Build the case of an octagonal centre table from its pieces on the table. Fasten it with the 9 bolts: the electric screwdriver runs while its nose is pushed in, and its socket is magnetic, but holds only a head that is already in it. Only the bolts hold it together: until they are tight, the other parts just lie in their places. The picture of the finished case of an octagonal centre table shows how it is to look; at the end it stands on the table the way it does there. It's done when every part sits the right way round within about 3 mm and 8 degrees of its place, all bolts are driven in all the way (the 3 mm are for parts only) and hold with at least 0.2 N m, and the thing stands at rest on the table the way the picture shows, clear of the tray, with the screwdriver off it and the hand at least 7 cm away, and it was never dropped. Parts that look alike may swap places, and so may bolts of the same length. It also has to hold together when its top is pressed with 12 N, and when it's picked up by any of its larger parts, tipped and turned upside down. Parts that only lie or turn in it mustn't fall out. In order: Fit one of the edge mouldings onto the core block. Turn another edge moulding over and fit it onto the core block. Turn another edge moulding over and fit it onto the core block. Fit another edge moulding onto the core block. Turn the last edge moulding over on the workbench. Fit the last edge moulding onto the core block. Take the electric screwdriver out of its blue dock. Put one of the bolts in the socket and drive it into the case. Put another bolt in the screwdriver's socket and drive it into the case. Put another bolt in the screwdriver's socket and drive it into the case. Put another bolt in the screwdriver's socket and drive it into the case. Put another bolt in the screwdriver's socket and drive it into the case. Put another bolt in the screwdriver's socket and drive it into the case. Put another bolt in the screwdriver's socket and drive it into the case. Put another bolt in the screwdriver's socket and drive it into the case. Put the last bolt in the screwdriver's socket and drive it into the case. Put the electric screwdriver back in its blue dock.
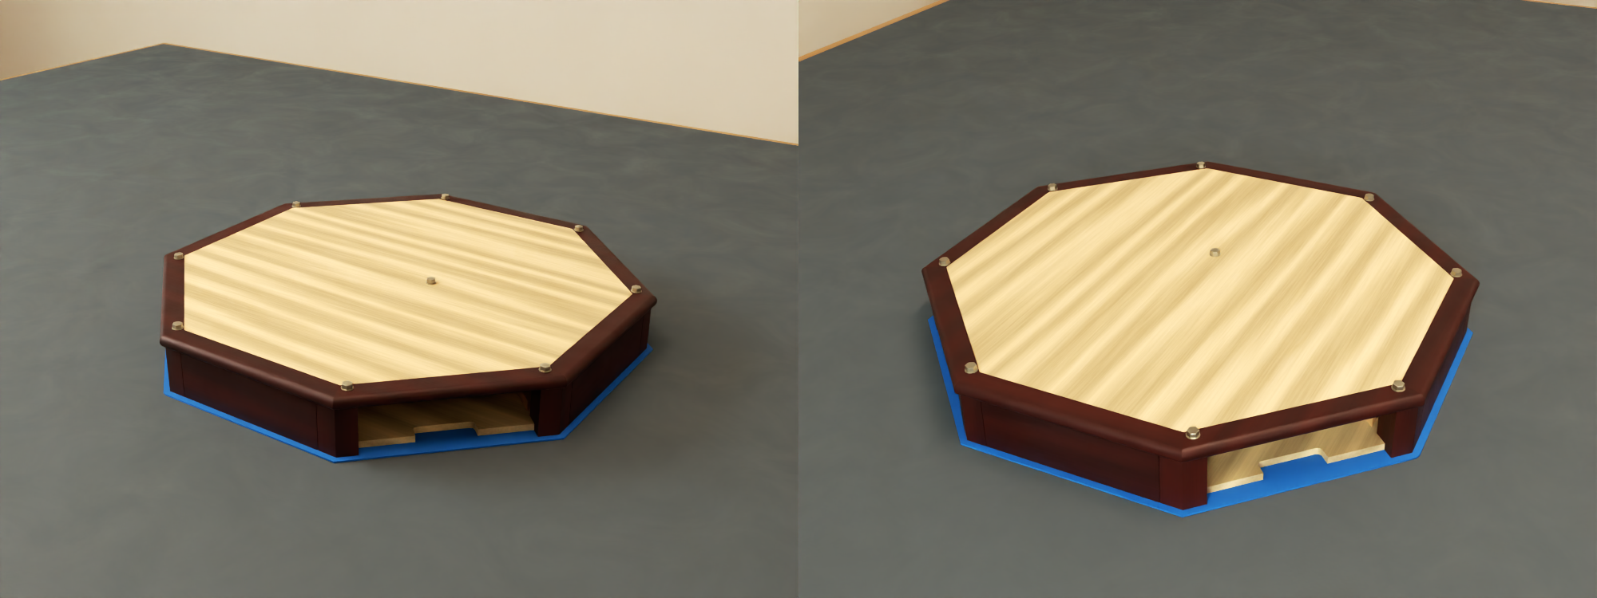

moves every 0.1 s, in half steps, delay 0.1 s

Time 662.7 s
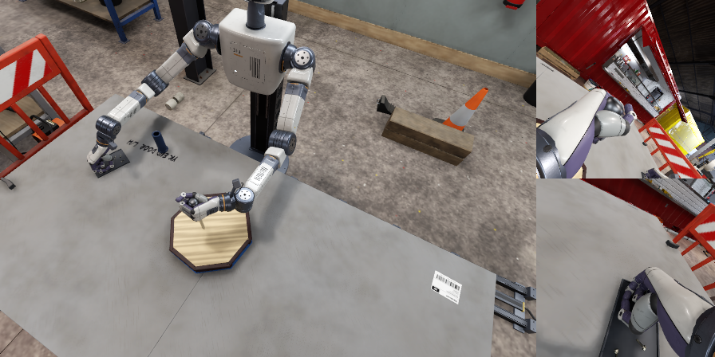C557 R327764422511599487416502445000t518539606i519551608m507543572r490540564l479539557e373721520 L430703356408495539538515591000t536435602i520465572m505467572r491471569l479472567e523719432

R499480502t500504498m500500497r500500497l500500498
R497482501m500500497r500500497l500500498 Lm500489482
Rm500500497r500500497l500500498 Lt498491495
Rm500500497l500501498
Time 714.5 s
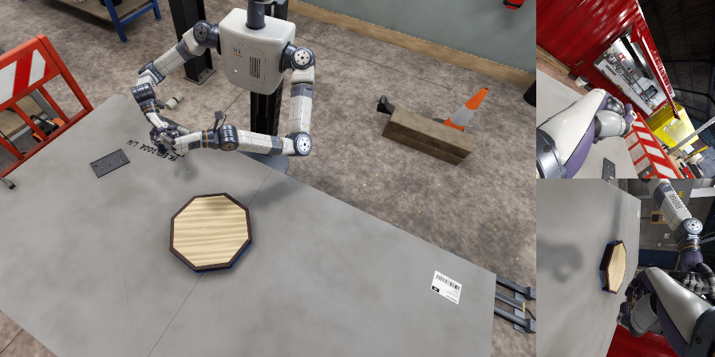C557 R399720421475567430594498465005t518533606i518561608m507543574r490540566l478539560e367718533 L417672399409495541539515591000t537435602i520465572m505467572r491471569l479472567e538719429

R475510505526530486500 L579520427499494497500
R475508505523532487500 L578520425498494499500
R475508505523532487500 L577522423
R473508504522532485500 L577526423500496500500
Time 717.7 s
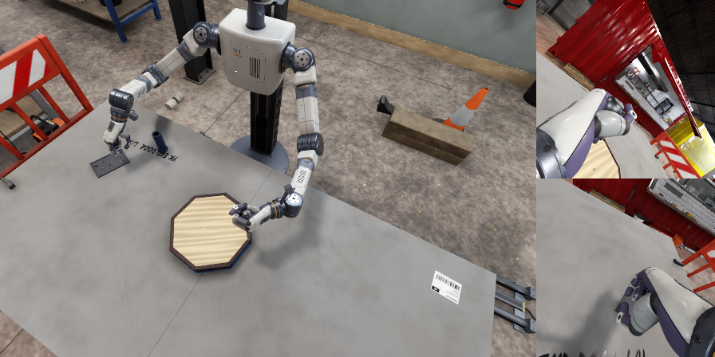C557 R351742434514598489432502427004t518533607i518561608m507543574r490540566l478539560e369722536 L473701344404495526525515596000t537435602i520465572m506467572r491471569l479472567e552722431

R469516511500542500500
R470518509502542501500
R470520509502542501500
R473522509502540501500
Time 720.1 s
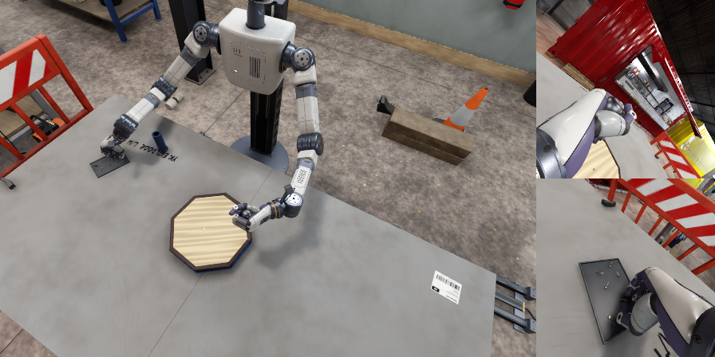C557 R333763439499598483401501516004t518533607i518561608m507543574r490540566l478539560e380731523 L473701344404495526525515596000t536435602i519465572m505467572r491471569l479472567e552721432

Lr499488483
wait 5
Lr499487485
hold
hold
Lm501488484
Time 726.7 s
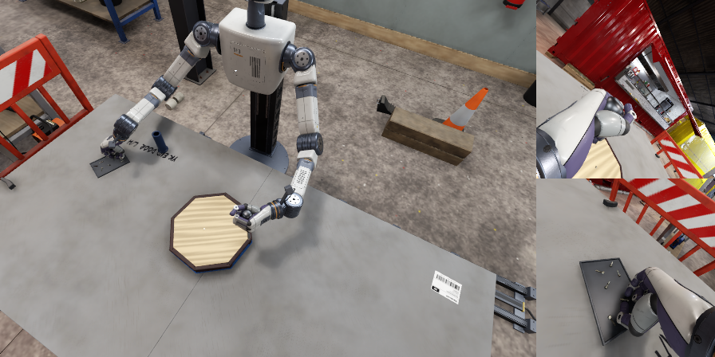C557 R332764439499598482401501514003t518534606i518561608m507543574r490540566l478539560e380731524 L473703344404495526525515596000t536435602i519465572m506467572r491472567l479472567e552722432

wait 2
Lr499487485l498488479
hold
Rt500499501
hold
Lr498487486
hold
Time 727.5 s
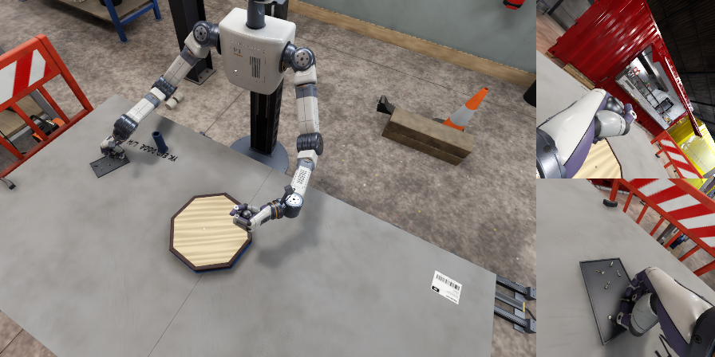C557 R332764439499598482401501514004t517533606i518561608m507543574r490540566l478539560e380731524 L473703344404495526525515596000t536435602i519465572m506467572r491472568l479472567e552722432

Ri499500500
Ll499487479
hold
hold
hold
Ri499501500
Lm500489483
Lr498487486
Rt500498502
hold
hold
Ri500499500
hold
Rt500498501 Li503492482
Lr499487487
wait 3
Rt501498501 Lr498488485
Rt501498500 Li502492482
hold
Rt500499500
Rt500500499
Ri500501500 Ll498488479
Rt499504500i500496500 Lr499488484
Rt499504501 L498496499
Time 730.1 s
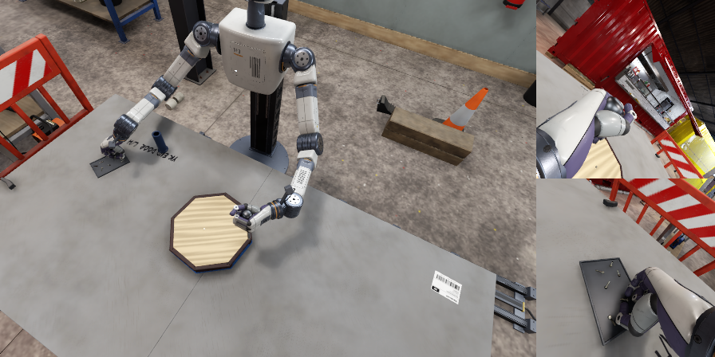C557 R332764439499598483401501514005t518532605i518561607m507543574r490540566l478539560e380731524 L473703344404495526525515596000t537435602i520465572m506467572r491471569l479472567e552722432

hold
R500498500t500502501i500496501
Ri500496501 L499498502
Rt500498500i500495500 L499502502
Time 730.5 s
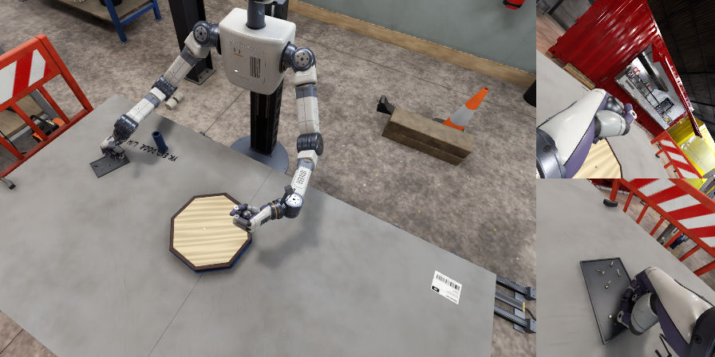C557 R333764439499598483401501514000t517536606i519556608m507543574r490540566l478539560e380731524 L473703344404495526525515596000t537435602i520465572m506467572r491471569l479472567e552722432

Rt500500499i500498499 L499504502
Rt501503498i501497498m500500498r500500498l501500498 L500504500
R501504498t501505498i501496497m500500497r500500497l501500497 Lm499489483
R500500500m500500497 L500500500l499487479
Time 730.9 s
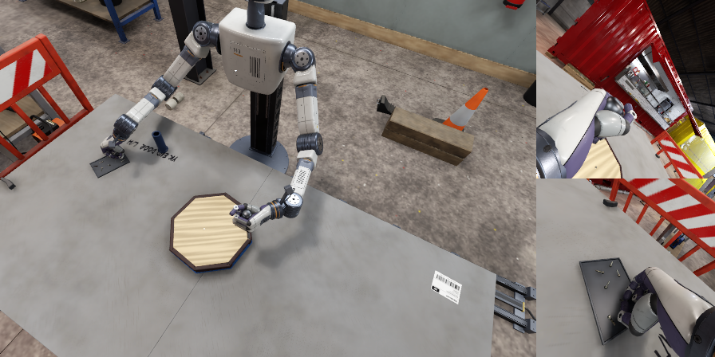C557 R332764439499598483401502514000t518537605i519552607m507543573r490540565l479539560e380731524 L473703344404495526525515596000t537435602i520465572m506467572r491471569l479472567e552722432

Rt500503499m500500497r500500497l501500497
Rm500500497r500500497 Li501492483r498489483
Rm500500497r500500497l500500498
Rt500504499i500497499m500500497r500500497l500500498
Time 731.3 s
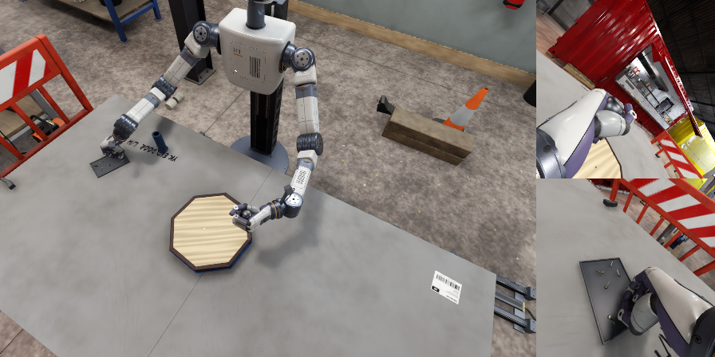C557 R332764439499598483401502514000t518538605i519551607m507544569r490540561l480539556e380731524 L473703344404495526525515596000t537435602i520465572m505467572r491471569l479472567e552722432

Rm500500497l500500498
Ri501496498m500500497r500501497l500501498
Rm500500497l500501498
Rm500501498 Lm500489483
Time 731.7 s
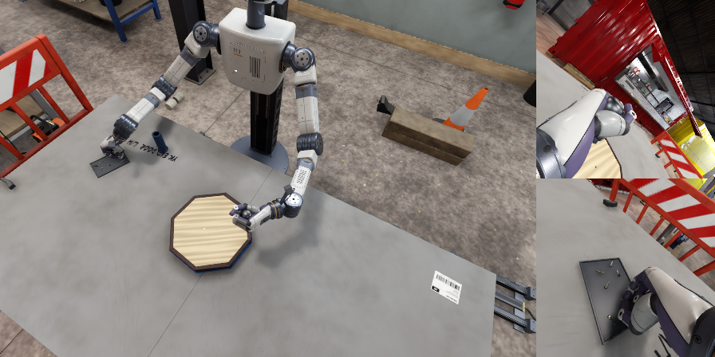C557 R332764439499598483401502514000t518539606i519551607m507544565r491540558l479539553e380731524 L473703344404495526525515596000t536435602i519465572m505467572r491472567l479472567e552722432

Rr499501499l500501499 Lr499487485
Rm500501499 Li502492482
Rr499501499l500501499 Lr498487486
Rr500502499 Lr498487486l498488479
hold
R501502498
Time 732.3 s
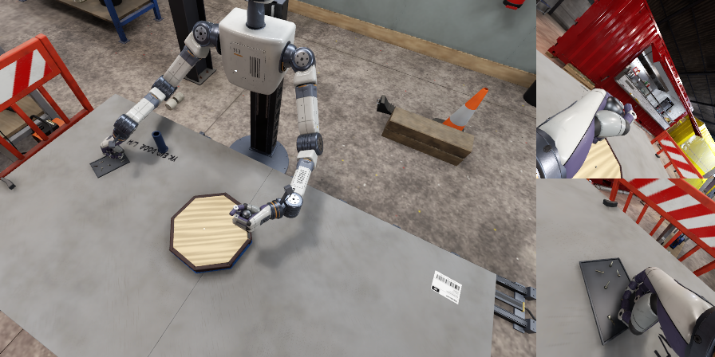C557 R332764439499598483401502514000t518539606i520551607m507545563r490543556l478541551e380731524 L473703344404495526525515596000t536435602i519465572m505467572r491472568l479472567e552722432

R499504497
R499506497 L500502500
R498506499
R498504499 L500504500
R498498499 Lr499487486l499487479
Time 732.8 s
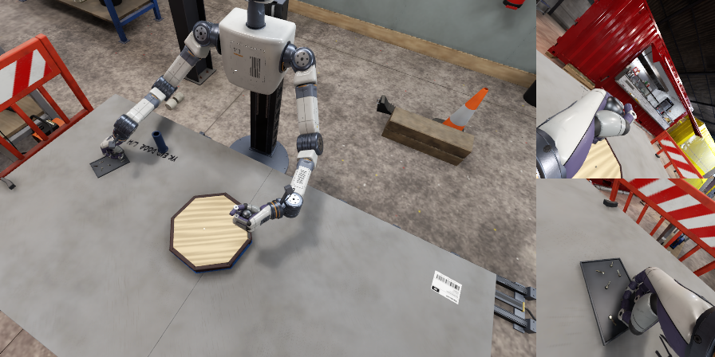C557 R332764439499598482401501514000t518539606i520551607m507545563r490543556l478541551e380731524 L473703345404495526525515596000t536435602i519465572m505467572r491472568l479472567e552722432

R498490499
R498482499
R500484500
Lr498487487
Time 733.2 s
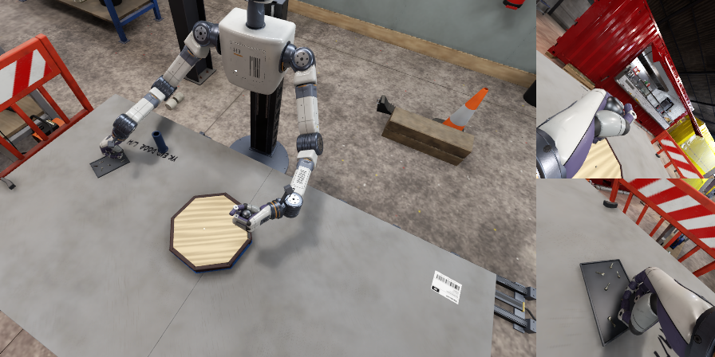C557 R332763439499598483401502514000t518539606i520551607m507545563r490543556l478541551e380731523 L473703345404496526525515596000t536435602i519465572m505467572r492472568l479472567e552722432

hold
Lm500489483
hold
hold
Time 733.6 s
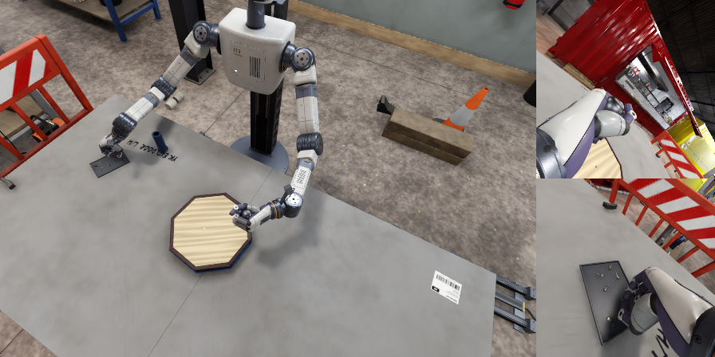C557 R332762439499598483401502514000t518539606i520551607m507545563r490543556l478541551e380730523 L473703345404496526525515596000t537435602i520465572m506467572r491471569l479472567e552722432

hold
Li503492483r499488485
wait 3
Lt498491495
Lr498488484
Rt501504498
Li502492483
Lt497491494
hold
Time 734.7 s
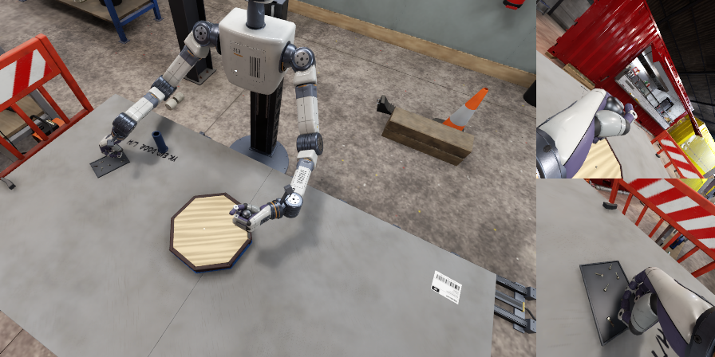C557 R332762439499598483401502514000t518539606i520551607m507545563r490543556l478541551e380730523 L473703345404496526525515596000t537435602i519465572m506467572r491471568l479472567e552722432

hold
Lt497491494
hold
Li501492482r499488484
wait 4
Lr498488483
hold
Lt497491495
hold
Lm500489484
Lt497491494
hold
Lr499487485
hold
hold
Lr498487486
Li502492483
hold
hold
Ll498488479
hold
hold
hold
Lr498487486
hold
L501500498
L501498498t497492495r499487487
L499494497
hold
L498496499
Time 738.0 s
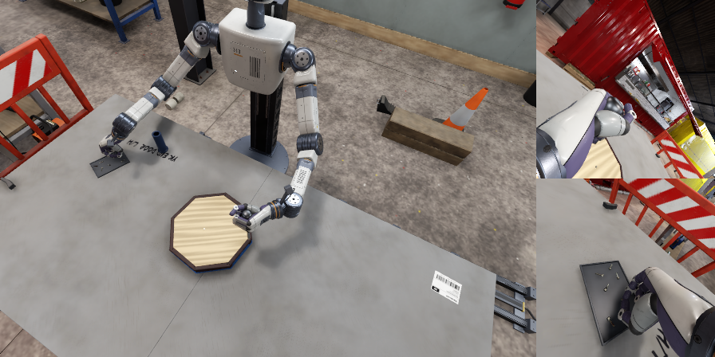C557 R332762439499598483401502514000t518539606i520551607m507545563r490543556l478541551e380730523 L473703344404496526525515596000t536435602i520465572m506467572r491472568l479472567e552722432

L499500502l499487479
L499502502
L500502500
hold
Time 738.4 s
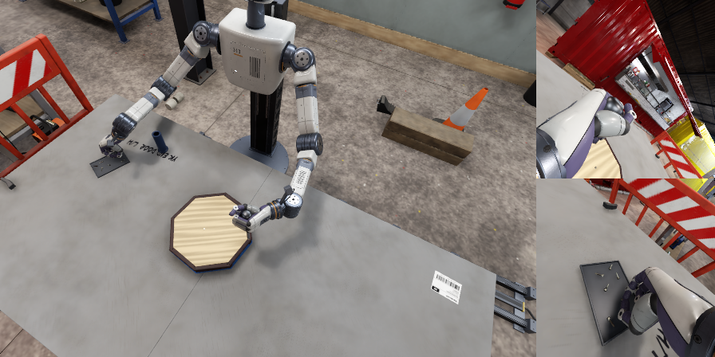C557 R332762439499598483401502514000t518539606i520551607m507545563r490543556l478541551e380730523 L473703344404495526525515596000t536435602i520465572m506467572r491471569l479472567e552722432

Lr498488485
hold
Li502492482
hold
